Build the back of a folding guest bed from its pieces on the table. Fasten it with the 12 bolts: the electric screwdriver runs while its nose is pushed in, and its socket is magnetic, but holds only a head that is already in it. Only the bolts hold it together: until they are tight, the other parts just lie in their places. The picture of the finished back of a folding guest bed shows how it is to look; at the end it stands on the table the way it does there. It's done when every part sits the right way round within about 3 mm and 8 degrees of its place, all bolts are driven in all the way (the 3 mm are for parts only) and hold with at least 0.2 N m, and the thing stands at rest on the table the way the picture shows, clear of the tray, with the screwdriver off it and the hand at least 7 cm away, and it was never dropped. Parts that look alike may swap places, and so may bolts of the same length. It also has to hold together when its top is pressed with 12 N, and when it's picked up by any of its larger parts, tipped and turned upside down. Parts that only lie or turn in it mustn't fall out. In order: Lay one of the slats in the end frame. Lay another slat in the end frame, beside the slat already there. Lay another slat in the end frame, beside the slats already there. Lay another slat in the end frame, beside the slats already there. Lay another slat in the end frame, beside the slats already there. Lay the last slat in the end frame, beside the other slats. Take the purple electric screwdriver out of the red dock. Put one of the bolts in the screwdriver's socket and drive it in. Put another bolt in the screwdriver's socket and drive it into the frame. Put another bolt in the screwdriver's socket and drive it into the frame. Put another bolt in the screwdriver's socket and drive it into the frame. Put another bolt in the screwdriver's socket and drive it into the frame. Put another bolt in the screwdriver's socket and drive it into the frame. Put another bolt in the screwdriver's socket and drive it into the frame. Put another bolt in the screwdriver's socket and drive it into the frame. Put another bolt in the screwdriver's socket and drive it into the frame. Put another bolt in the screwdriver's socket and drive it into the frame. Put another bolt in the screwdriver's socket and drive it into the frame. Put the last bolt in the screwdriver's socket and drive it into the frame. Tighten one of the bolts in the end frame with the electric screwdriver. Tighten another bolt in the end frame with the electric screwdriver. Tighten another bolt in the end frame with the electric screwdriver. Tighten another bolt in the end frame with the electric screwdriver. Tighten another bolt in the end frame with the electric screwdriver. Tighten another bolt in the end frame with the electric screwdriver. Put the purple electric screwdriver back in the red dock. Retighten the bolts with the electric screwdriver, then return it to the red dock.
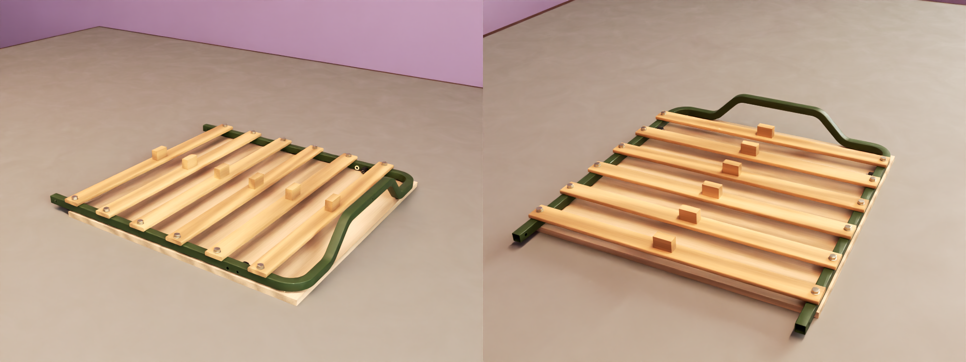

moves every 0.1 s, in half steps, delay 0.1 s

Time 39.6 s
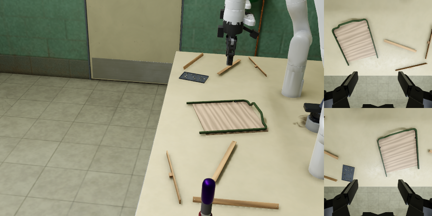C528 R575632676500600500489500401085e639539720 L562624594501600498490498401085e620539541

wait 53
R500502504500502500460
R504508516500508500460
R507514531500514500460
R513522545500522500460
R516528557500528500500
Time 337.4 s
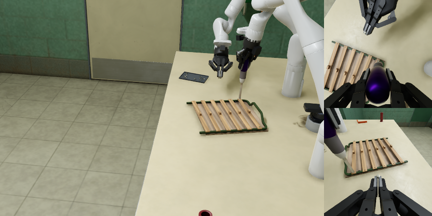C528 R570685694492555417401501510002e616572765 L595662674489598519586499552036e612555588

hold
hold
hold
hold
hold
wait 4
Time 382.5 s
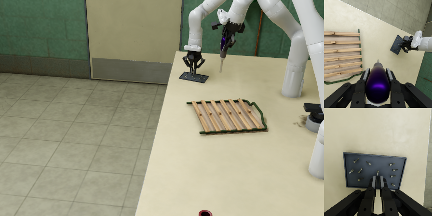C528 R540706747500600501404500528008e594568727 L568638674482592535487463592036e615548578

R498510502
R500512500
R500510500
R500508500
R500506500
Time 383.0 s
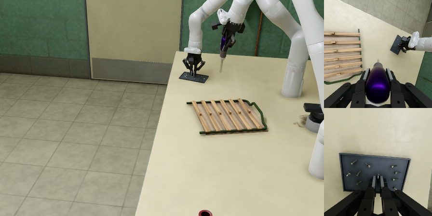C528 R540709747500600501404500528008e592570728 L568638674482592535487463592036e615548578

hold
R500504500500500500495
hold
hold
hold
R500498500
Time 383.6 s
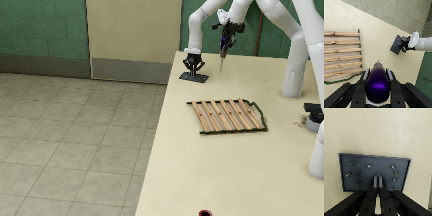C528 R540709747500600501404500528002e592570728 L568638674482592535487463592036e615548578

hold
hold
R500504500
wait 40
R500502500
R502490500
R502476500498500500500
R503456494496498502500e524474495
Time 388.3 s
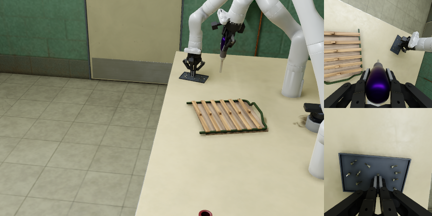C528 R541708747500600501404500528002e593570728 L568638674482592535487463592036e615548578

R510448485490498501500
R520454466482498502500
R531466450472496503500
R535478436466494506500
R535482434463494508500
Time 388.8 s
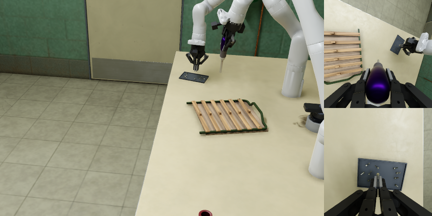C528 R545697740498599488403501526002e602562731 L568638674482592535487463592036e615548578

R537486432462494506500
R537484432462494506500
R537482430461494508500
R541484431461494508500
R541484433460494506500e524516558
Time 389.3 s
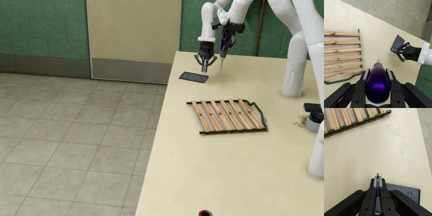C528 R554692721494590457402502519002e612560746 L568638674482592535487463592036e615548578

R537484432462494506500
R537486432462494506500
R541486433462494506500
R538486440464496506500
R530486446468496505500
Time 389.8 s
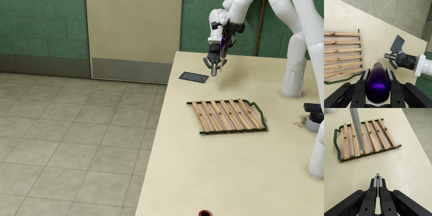C528 R565687703492570429401502513002e618566760 L568638674482592535487463592036e615548578

R522490461476496505500 L500490496
R515492474484498502500 L501484492
R509496487 L501484494
L502496498
L500508502
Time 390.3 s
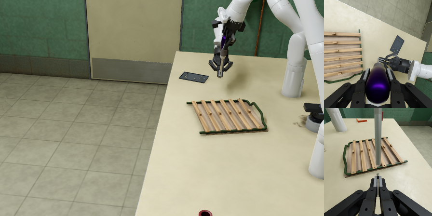C528 R570684693492556417401501510002e620573770 L568636673482592535487462592036e616547576

L500514504
L502512504
hold
hold
hold
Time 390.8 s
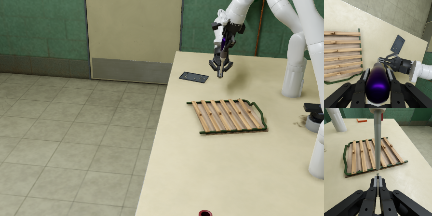C528 R570685693492556417401501510002e620573770 L569638673482592535487463592036e615548577

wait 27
L500504502
L499514506
L501518506
R500498502 L500512504
L500502502502500500500
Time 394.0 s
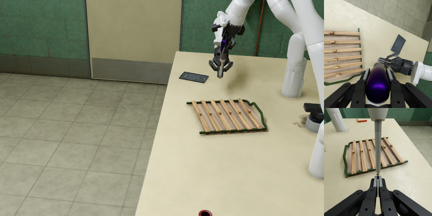C528 R570685693492556417401501510002e620573769 L569641674482592534487463592036e615549579

L500502502
hold
L502502502
hold
L502500502
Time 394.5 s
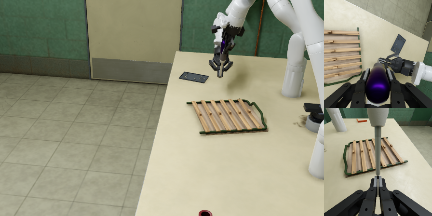C528 R570684694492556417401501510002e620573769 L569642675482592535487462592036e614549579

L500498502
L498498502
L498500500
L498500498
L500502496
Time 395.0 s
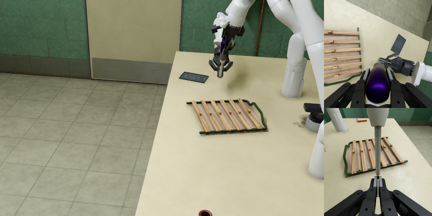C528 R570684694492556418401501510002e620573769 L569642675482592535487463592036e614549579

L502500496
L504500498
L504500502
L504500504
R500500500498500500500 L502500504
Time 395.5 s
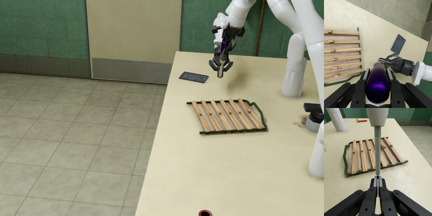C528 R570684693492556417401501510002e620573769 L569642675482592535487462592036e615549578

L500500504
L498498504
hold
L500500500
hold
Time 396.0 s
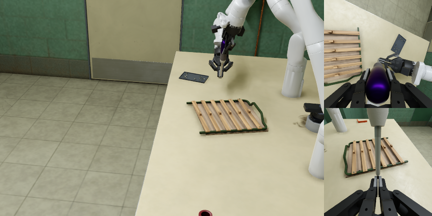C528 R570685693492555417401501510002e620573770 L569642675482592534487463592036e615549580

R500498498 L500500498
hold
L500500500
hold
hold
hold
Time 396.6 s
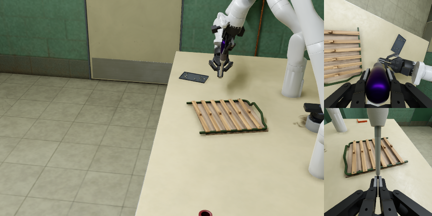C528 R570685693492555417401501510002e620573770 L569642675482592535487463592036e615549579

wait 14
L500500500500506502500
L500502500501518508500
L500502500501528512500
L500502500501532512500
L500498500501532512500
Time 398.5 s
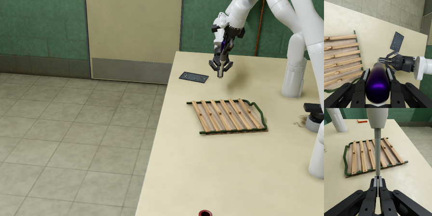C528 R570685693492555417401501510002e619573770 L569642675482591538503462592036e614548577

L500498500501532512500
L500498500501532512500
L500500500501532512500
L500498500501530512500
L502498500501530512500
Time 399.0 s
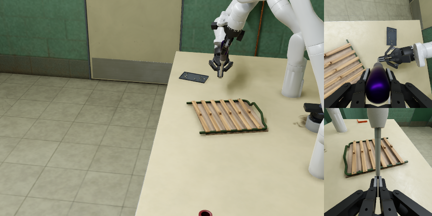C528 R570684693492555417401501510002e620573770 L569642675483588545535463586036e611548572

L500498500501532512500
L500498500501532512500
L500498500501532512500
L500500500501532512500
L500500500501532512500
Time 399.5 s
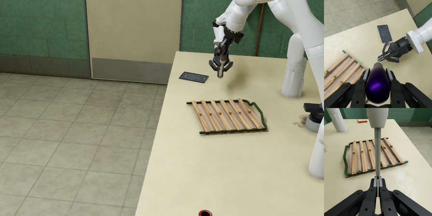C528 R570684693492555417401501510002e620573770 L569642675486586550560467573036e608548568

L500498500501530512500
L500498500501530512500
L500498500501532512500
L500498500501526510500
L500500500500514504500
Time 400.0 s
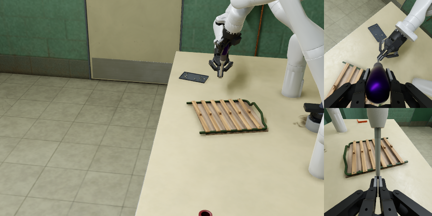C528 R570684693492555417401501510002e620573770 L569642675492584554583476550036e602549564

hold
hold
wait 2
L502498500
hold
hold
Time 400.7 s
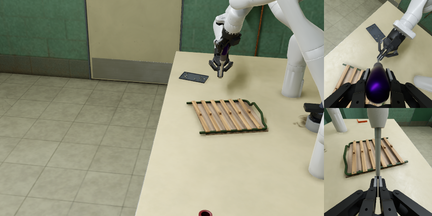C528 R570684693492555417401501510002e620573770 L569642675493584554585477547036e600550563

hold
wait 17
R500500500500500500514
R500500500500500500509
hold
hold
